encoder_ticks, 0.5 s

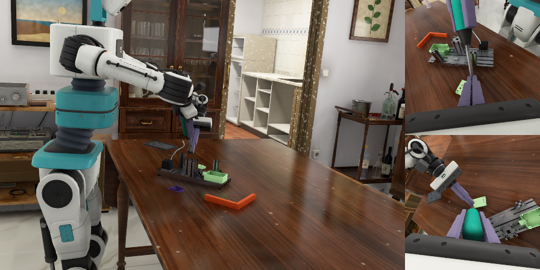R joints 76 19 -91 107 -115 52 -112, 411 130 942, 16 59 -79, 45 -76 -47, 37. L joints 61 55 -85 77 -54 68 -101, 435 219 839, -18 -68 -71, -97 25 0, 2. Torso joints 409. Base. Camera 319 -1540 1292, 9 97 -21, 99 -8 7
2912,2259,1013,3262,737,2645,774,37,2744,2679,1076,2924,1434,2827,904,2,409,0,0,2048

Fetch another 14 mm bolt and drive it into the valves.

2950,2262,968,3265,749,2599,527,0,2744,2678,1077,2924,1436,2829,903,0,409,0,0,2048
